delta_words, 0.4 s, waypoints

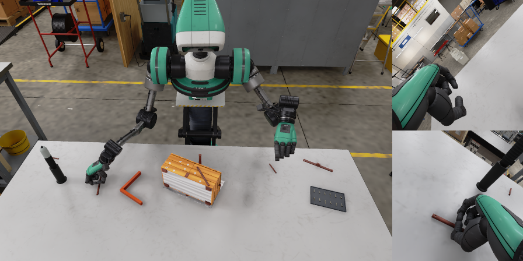R -478 1047 732, 1 98 -20, -100 -1 -10, 0, tips 19 41 101, 21 54 102, 6 43 70, -10 40 62, -21 39 56. L 299 761 644, -2 93 -37, 30 35 89, 8, tips 17 -30 106, 18 -63 108, 6 -43 74, -10 -40 66, -21 -39 60. Base. Camera 1053, -1 69 73, 100 1 0

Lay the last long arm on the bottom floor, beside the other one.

R right 4 down 12 tipaway 0 open 7t499490505i496510506m500500503r499501503l500500503 L right 0 tipaway 0 open 1t500500500i500501500m500500499r500500500l501499500 B500500500
